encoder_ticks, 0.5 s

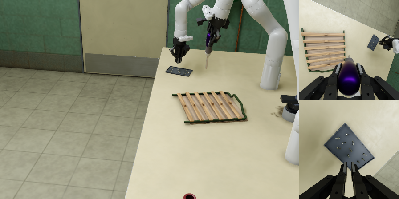R joints -16 45 -3 85 3 50 135, 580 -466 75, 0 -1 -100, 84 54 0, 10. L joints 37 21 -14 79 3 61 -66, 432 -89 334, 18 -28 -94, 23 -92 32, 36. Camera 543 1535 884, 9 -87 -48, -99 -12 3
1864,2556,2018,3020,2082,2614,3585,10,2467,2292,1885,2948,2083,2737,1302,36

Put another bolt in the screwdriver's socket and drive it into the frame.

1833,2573,1974,3015,2122,2602,3747,10,2447,2286,1878,2954,2063,2713,1323,0
